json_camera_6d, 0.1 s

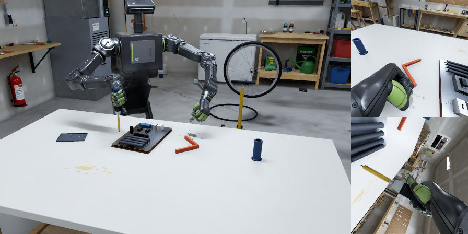R -311 -51 1482, -44 55 -71, 89 20 -40, 0, tips 65 96 78, 21 30 71, 5 29 61, -11 28 56, -27 37 70. L 88 16 1677, -63 75 20, -25 -44 86, 0, tips 21 -44 80, 17 -47 124, 6 -44 74, -10 -40 66, -22 -38 60. Base. Camera 1476, 0 -93 -36
{"right": {"position": [-0.311, -0.051, 1.482], "rotation": [0.072, 0.812, 0.579, 0.894, 0.205, -0.398], "gripper": 0.000, "thumb": [0.065, 0.096, 0.078], "index": [0.021, 0.030, 0.071], "middle": [0.005, 0.029, 0.061], "ring": [-0.011, 0.028, 0.056], "little": [-0.027, 0.037, 0.070]}, "left": {"position": [0.088, 0.016, 1.677], "rotation": [-0.730, -0.497, -0.469, -0.253, -0.441, 0.861], "gripper": 0.000, "thumb": [0.021, -0.044, 0.080], "index": [0.017, -0.047, 0.124], "middle": [0.006, -0.044, 0.074], "ring": [-0.010, -0.040, 0.066], "little": [-0.022, -0.038, 0.060]}, "base": [0.000, 0.000, 0.000]}

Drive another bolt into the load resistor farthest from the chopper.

{"right": {"position": [-0.311, -0.052, 1.483], "rotation": [0.075, 0.810, 0.581, 0.894, 0.203, -0.399], "gripper": 0.000, "thumb": [0.064, 0.096, 0.080], "index": [0.021, 0.030, 0.069], "middle": [0.005, 0.031, 0.059], "ring": [-0.011, 0.029, 0.053], "little": [-0.027, 0.038, 0.067]}, "left": {"position": [0.088, 0.015, 1.677], "rotation": [-0.731, -0.496, -0.468, -0.253, -0.441, 0.861], "gripper": 0.000, "thumb": [0.022, -0.044, 0.080], "index": [0.017, -0.047, 0.124], "middle": [0.006, -0.043, 0.075], "ring": [-0.010, -0.040, 0.065], "little": [-0.022, -0.038, 0.060]}, "base": [0.000, 0.000, 0.000]}
